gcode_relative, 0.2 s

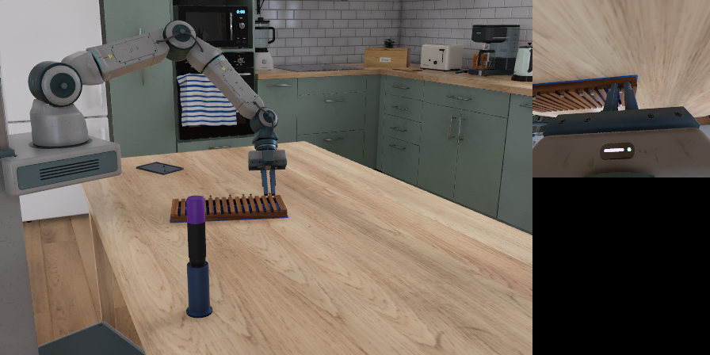R 513 -356 34, -34 -45 -82, 80 -61 0, 10. Base. Camera -593 -1488 513, 67 69 -27, 72 -70 0

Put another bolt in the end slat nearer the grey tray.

G91 G1 X-0.6 Y-0.4 Z1.1 A0.0 B0.0 C0.0 S21.0
M100 (base) 0.1 0.0 0.0
